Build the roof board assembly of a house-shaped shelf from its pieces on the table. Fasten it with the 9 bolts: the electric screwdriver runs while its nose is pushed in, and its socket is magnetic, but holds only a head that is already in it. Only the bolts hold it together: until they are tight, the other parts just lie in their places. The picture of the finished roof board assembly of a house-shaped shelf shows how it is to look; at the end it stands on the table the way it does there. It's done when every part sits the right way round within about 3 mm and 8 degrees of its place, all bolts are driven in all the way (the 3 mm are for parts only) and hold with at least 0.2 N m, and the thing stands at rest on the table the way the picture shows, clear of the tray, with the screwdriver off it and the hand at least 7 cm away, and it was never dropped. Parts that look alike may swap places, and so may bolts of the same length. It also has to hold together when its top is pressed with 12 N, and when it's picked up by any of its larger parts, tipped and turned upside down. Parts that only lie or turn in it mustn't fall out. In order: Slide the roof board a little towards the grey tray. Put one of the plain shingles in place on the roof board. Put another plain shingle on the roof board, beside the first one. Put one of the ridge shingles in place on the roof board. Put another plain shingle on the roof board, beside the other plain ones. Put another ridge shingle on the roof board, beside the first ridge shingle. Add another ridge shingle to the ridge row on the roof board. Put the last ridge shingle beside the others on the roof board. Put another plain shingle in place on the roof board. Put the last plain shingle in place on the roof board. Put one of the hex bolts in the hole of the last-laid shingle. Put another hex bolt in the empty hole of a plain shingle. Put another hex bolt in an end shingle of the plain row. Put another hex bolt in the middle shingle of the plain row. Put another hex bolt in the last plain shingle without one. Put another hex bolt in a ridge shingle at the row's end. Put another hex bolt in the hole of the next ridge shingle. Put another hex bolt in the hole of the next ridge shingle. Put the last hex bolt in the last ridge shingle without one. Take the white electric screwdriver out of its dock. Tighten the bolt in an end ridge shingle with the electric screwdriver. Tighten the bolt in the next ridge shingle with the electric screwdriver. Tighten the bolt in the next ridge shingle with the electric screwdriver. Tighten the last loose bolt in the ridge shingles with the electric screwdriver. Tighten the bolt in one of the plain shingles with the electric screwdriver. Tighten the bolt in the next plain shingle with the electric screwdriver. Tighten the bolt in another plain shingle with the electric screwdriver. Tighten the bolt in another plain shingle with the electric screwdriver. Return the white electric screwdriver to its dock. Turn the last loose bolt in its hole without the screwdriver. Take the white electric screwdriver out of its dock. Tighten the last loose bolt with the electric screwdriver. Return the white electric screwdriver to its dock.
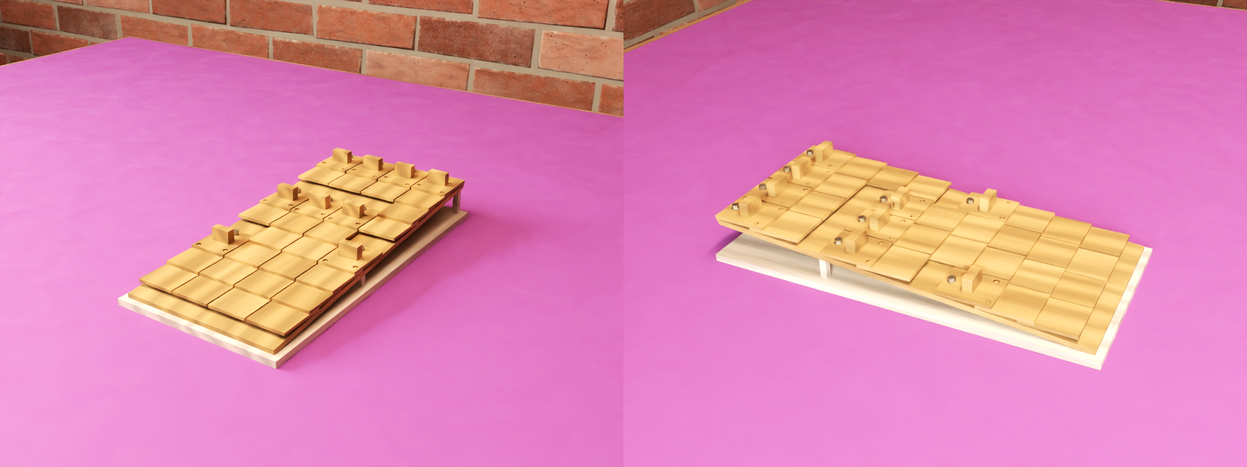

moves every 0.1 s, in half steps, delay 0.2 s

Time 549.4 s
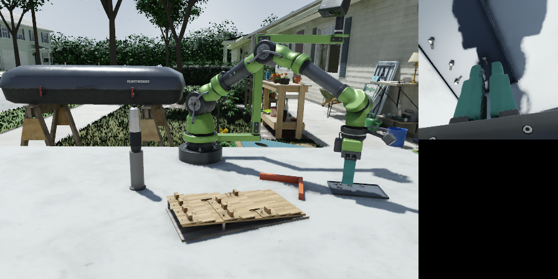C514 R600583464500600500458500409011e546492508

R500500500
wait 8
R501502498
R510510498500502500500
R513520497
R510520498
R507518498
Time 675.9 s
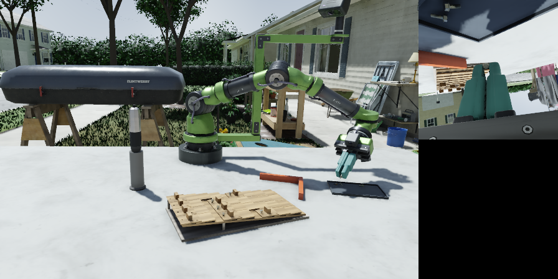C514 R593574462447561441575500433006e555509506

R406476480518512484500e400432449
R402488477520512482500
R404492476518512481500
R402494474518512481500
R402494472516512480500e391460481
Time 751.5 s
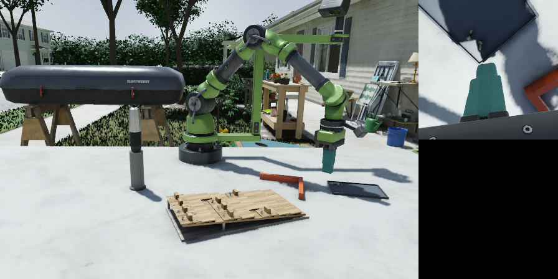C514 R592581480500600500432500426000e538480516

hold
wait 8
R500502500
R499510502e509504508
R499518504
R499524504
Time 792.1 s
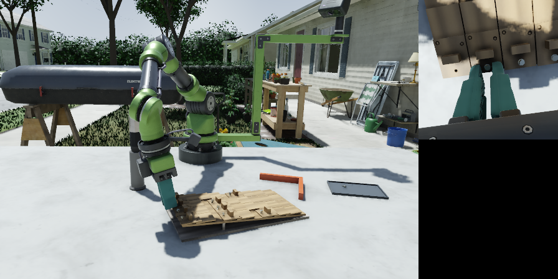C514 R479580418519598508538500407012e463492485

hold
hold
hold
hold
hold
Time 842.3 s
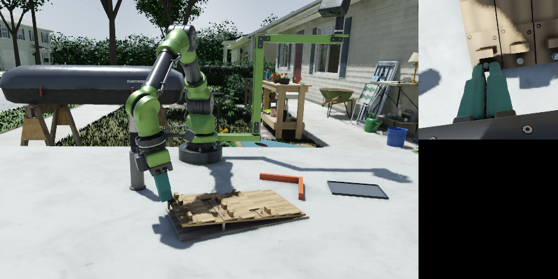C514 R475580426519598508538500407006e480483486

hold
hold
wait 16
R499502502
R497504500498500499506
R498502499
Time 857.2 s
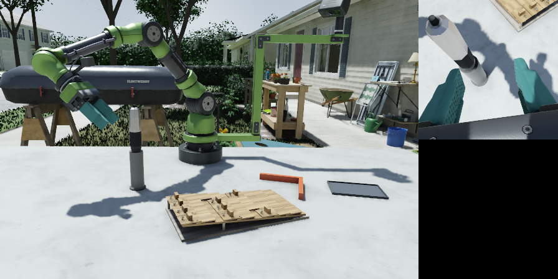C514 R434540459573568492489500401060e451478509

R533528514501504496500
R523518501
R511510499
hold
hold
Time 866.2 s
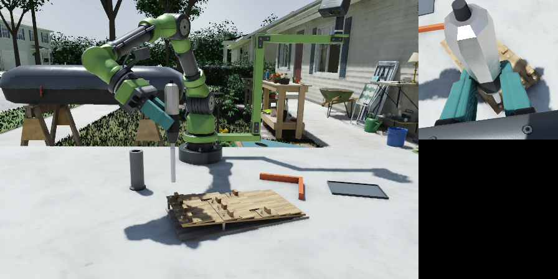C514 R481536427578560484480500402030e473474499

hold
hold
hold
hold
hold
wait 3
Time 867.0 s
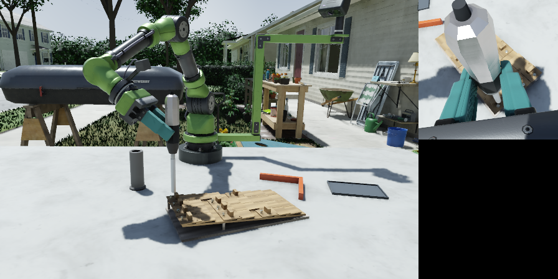C514 R481540426578560484480500402030e473476497

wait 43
R499500502
R503504505498500506500
R509508508497500513500
R514510509496500517500
R514510509495500516500
R509508508
R503504505500502503500
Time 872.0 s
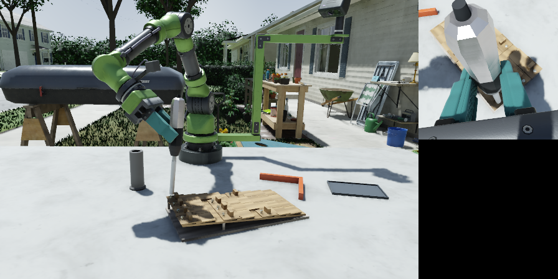C514 R483542428572567482480495402030e476473500

hold
hold
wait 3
R498500499
R500502497
R500504497
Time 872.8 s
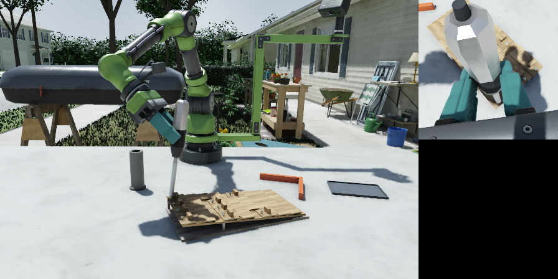C514 R483543429570569481479494402030e478471501

R500504500
R500506500
R500508500
R500512500
R499514502
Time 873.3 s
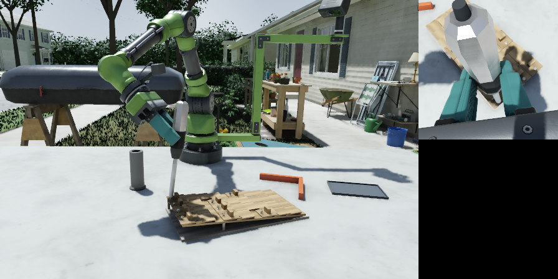C514 R483544428570569481479494402030e478472501

R499514502
hold
R497508500e503506490
R491508498501498493500
R484508497502498488500
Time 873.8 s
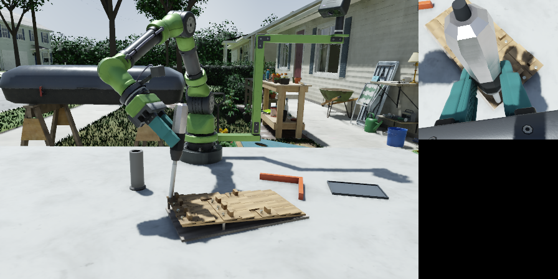C514 R483545428570569481479494402030e478472500

R484506495503500487500
R485508493504500488500
R488510496502500491500
R490510500501500493500
R496510499
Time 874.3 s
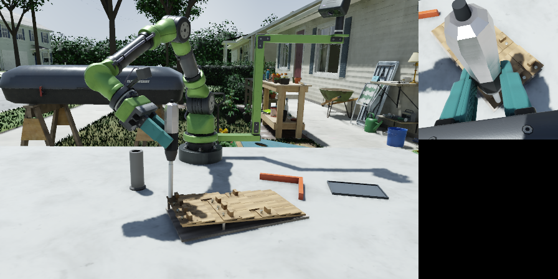C514 R479545427577562484480500402030e474476496

R500512500
hold
hold
R500510500
hold
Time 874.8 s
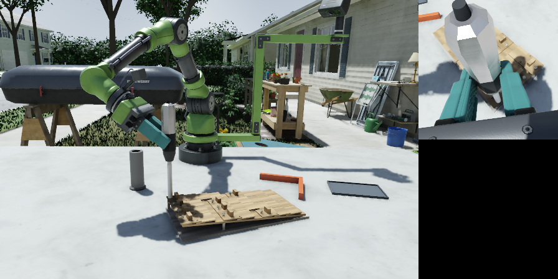C514 R478545427578560484480500402030e472477495

hold
hold
R502512501
hold
hold
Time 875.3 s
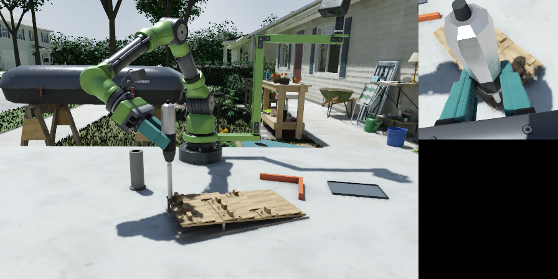C514 R478545427578560484480501402030e472478495

R502512501
hold
hold
hold
hold
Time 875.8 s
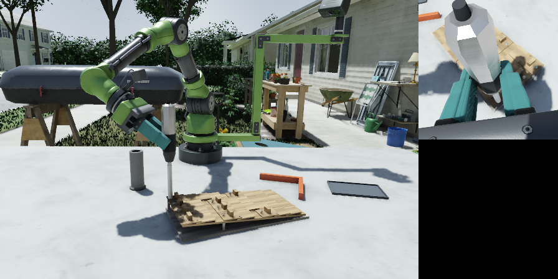C514 R478545427578560484480500402030e472477495

hold
hold
hold
R500512500
hold
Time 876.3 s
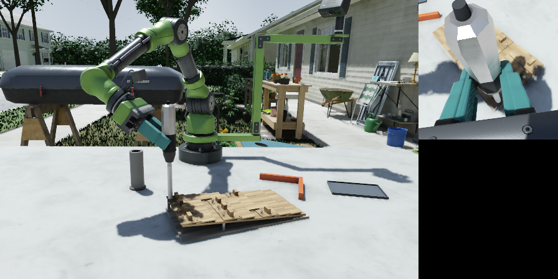C514 R478546427578560484480500402030e472477495

hold
hold
hold
hold
hold
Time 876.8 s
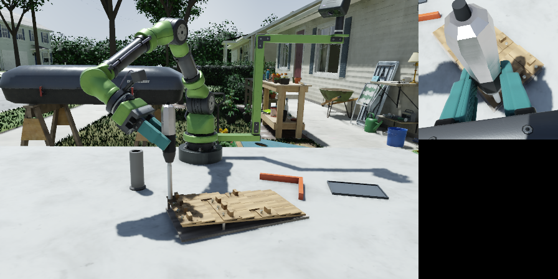C514 R478546427578560484480500402030e472478495

hold
R500512500
hold
R499512502
hold
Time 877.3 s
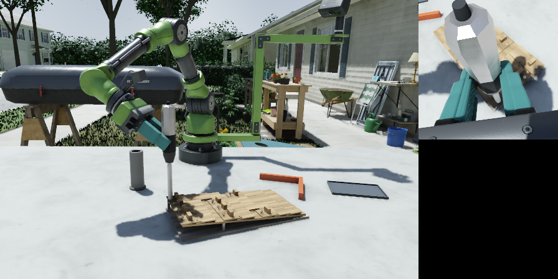C514 R478546427578560484480501402030e472478495

hold
R500514500
hold
hold
hold
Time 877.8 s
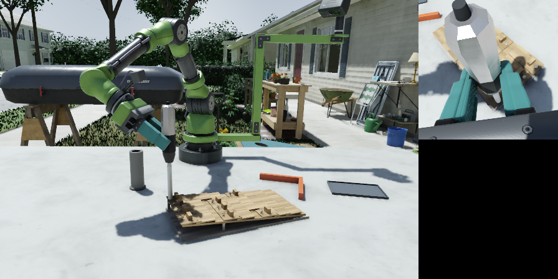C514 R478546427579560484480500402030e472478495

hold
hold
hold
hold
hold
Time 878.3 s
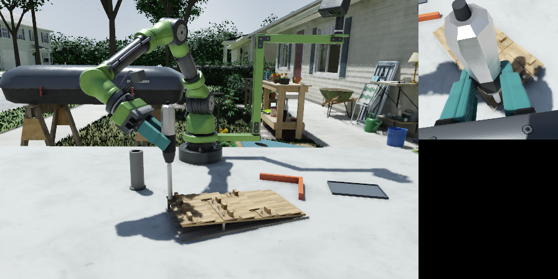C514 R478546427579560484480501402030e472478495

hold
hold
hold
hold
hold
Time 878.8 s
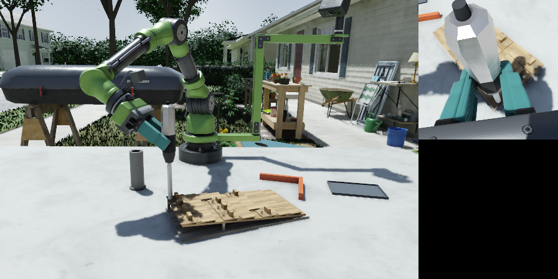C514 R478546427579560484480501402030e472478495

hold
hold
hold
hold
hold
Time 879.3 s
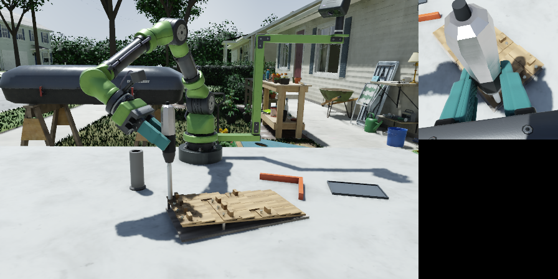C514 R478546427579560484480500402030e472478495

hold
hold
hold
hold
hold
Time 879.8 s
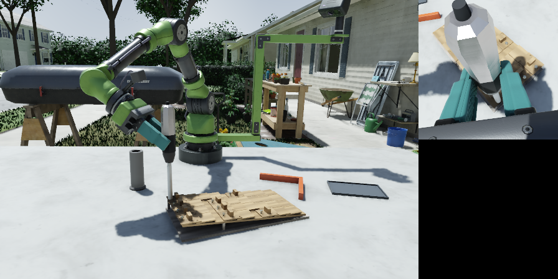C514 R478546427579560484480500402030e472478495

hold
hold
hold
hold
hold
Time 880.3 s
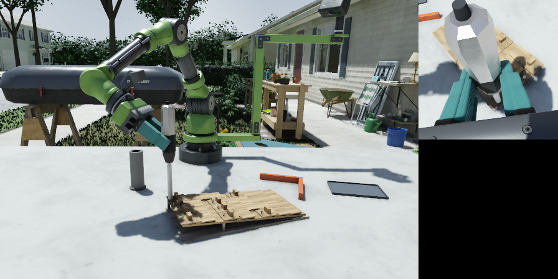C514 R478546427579560484480500402030e472478495

hold
hold
hold
hold
hold
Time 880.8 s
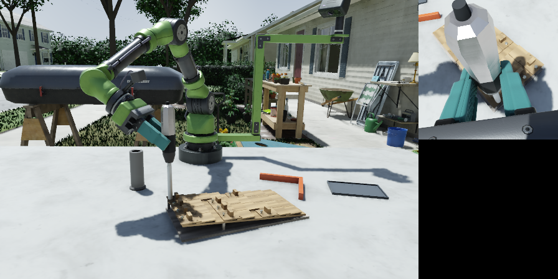C514 R478546427579560484480500402030e472478495

hold
hold
hold
hold
hold
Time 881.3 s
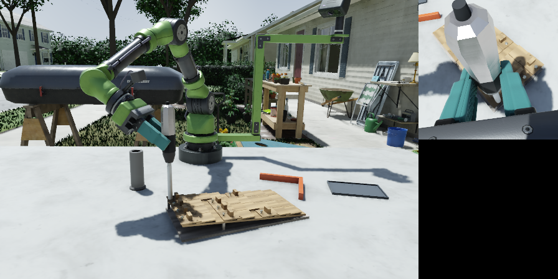C514 R478546427579560484480500402030e472478495

hold
hold
hold
hold
hold
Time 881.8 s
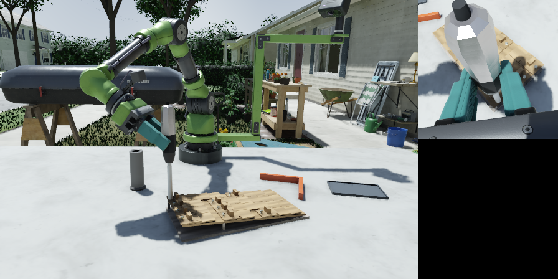C514 R478546427579560484480500402030e472478495

hold
hold
hold
R502506501
R504498501
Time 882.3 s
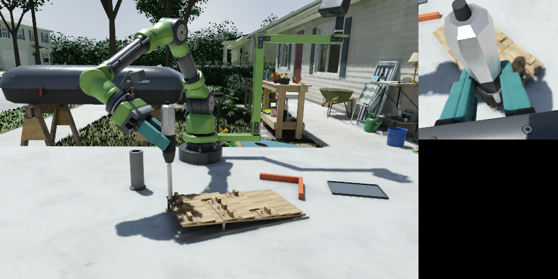C514 R478546427579560484480500402030e472478495

R513496497501500511500
R526502493504500521500
R532504492504500527500
R532506492504500527500
R533508491506500528500
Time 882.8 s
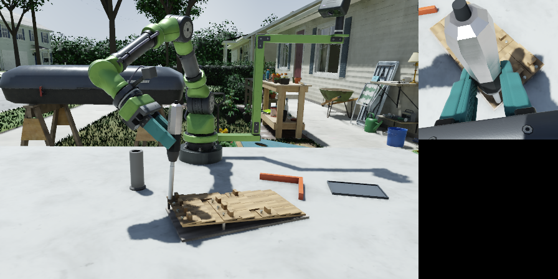C514 R482545426571569486480500402030e476476496

R535508492504500529500
R532510492503500525500
R525508495502500520500
R517504495501500511500
R507496498499500504500
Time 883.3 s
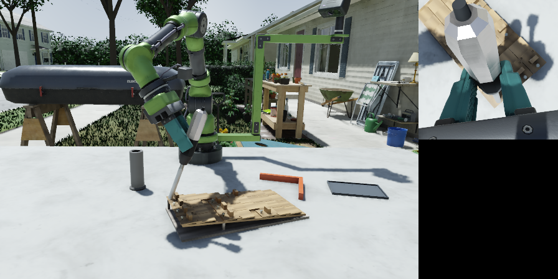C514 R491547424552585490479501402030e487472498

R501486498
R500476497
R491464492496500486500
R478456482494500469500
R469462475493500458500
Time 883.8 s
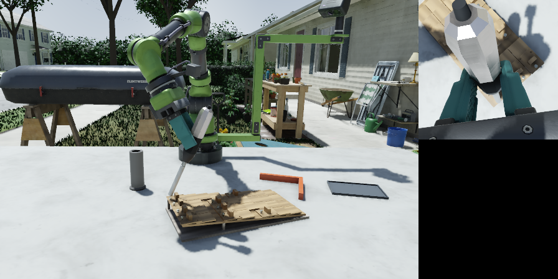C514 R492544424549587490480500402030e489471499

R467476473490500453500
R471494479490500461500
R480506486495500475500
R491508492497500487500
R497504497
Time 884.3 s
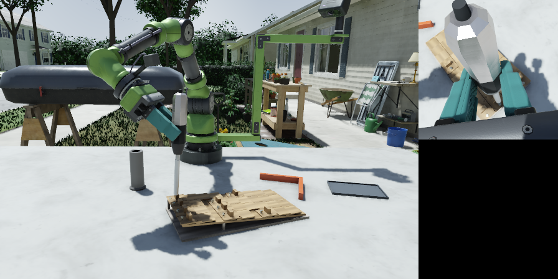C514 R485539418576563484480500402030e477478493

hold
hold
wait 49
R498502499503500500500
R494508498507500501500
R494512495509500502500
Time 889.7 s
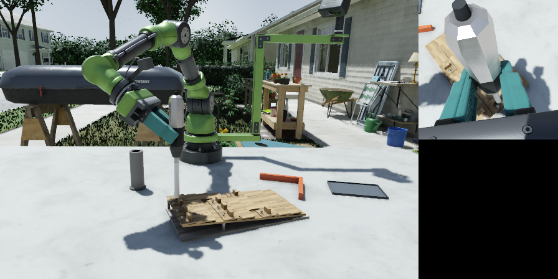C514 R484540417578561484480500402030e474480491

R494512492507500504500
R497508495506500502500
R500504500
R500502500
R500500500
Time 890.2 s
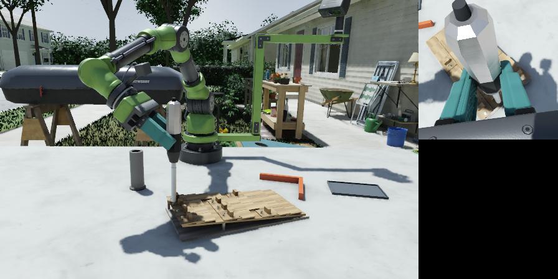C514 R482542416577563488480506402030e474483488

hold
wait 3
R500500500
R500502500
R500504500
R500504500
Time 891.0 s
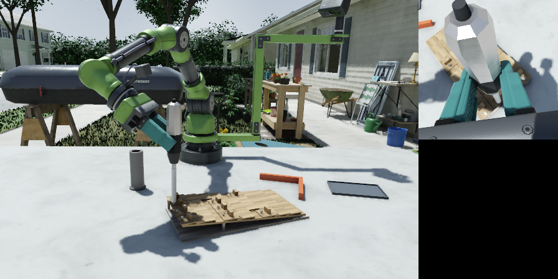C514 R483543416577563488480506402030e474483488

R500506500
R499508502
R499508502
R499510502
hold
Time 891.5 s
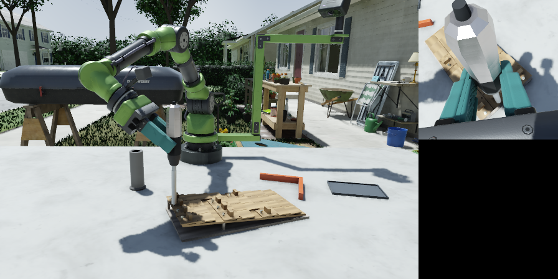C514 R483544416577563488480506402030e474483488

hold
R499508504497500500500
R498508509494500498500
R497508510493500496500
R497508510493500496500
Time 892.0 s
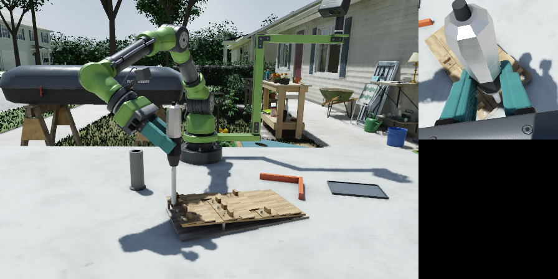C514 R482545416577563487480505402030e473483488

R498508509494500498500
R498510506496500499500
hold
hold
hold
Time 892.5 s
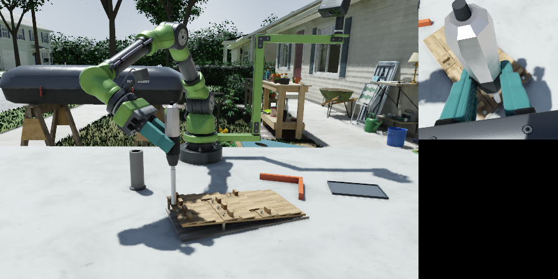C514 R481545419578560483479500402030e473481491

hold
hold
hold
hold
hold
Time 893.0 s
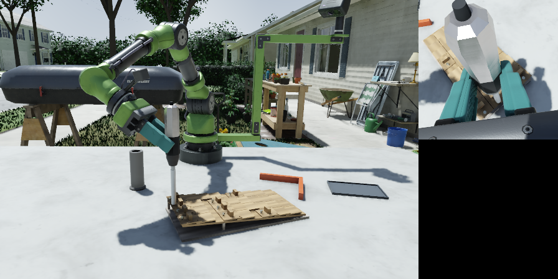C514 R481545419578560483479500402030e472481491

R500510500
hold
R499510502
hold
hold
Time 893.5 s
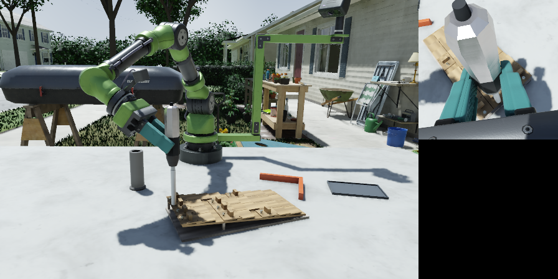C514 R481545419578560484479500402030e472481490

R500510500
hold
hold
hold
hold
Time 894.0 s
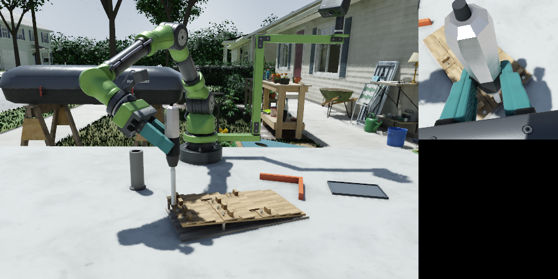C514 R481545419579560484479500402030e472481490

hold
hold
R499510502
hold
hold
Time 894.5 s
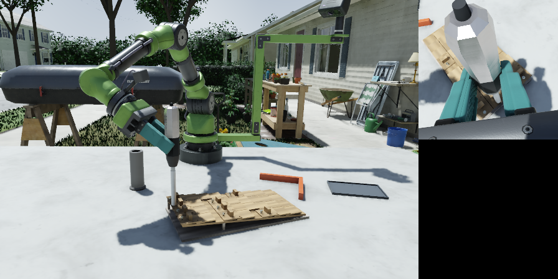C514 R481545419579560483479500402030e472482490

R498510499
hold
R499510502
hold
hold
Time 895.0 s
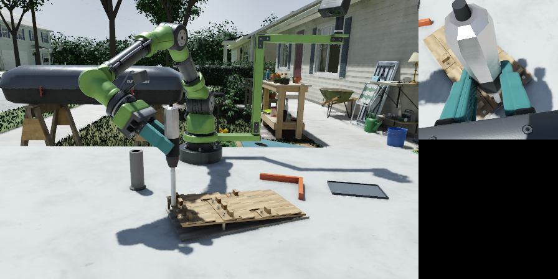C514 R481546419579560484479500402030e472482490

hold
R500510500
hold
hold
hold
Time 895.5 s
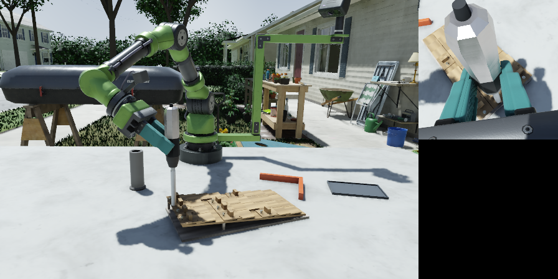C514 R481546419579560484479500402030e472482490

hold
hold
hold
hold
hold
